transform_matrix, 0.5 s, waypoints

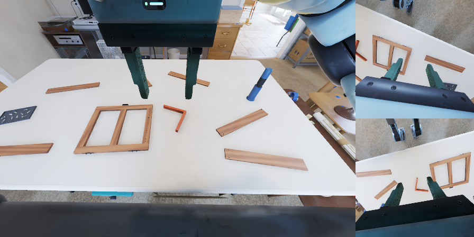R 365 22 1125, 0 0 -100, 0 100 0, 62. L 336 486 1075, 6 -13 -99, -14 98 -14, 62. Base. Head 1 52. Camera 207 1 1249, 62 1 -79, 2 -100 0
right matrix: -1.000 0.001 0.004 0.365 0.001 1.000 0.000 0.022 -0.004 0.000 -1.000 1.125; gripper: 0.062
left matrix: -0.988 -0.144 0.056 0.336 -0.150 0.980 -0.131 0.486 -0.036 -0.137 -0.990 1.075; gripper: 0.062
base: 0.000 0.000 0.000
head: 0.015 0.903

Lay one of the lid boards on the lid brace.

right matrix: -1.000 0.001 0.003 0.365 0.001 1.000 -0.001 0.022 -0.003 -0.001 -1.000 1.125
left matrix: -0.985 -0.154 0.077 0.361 -0.167 0.962 -0.217 0.446 -0.041 -0.227 -0.973 1.034
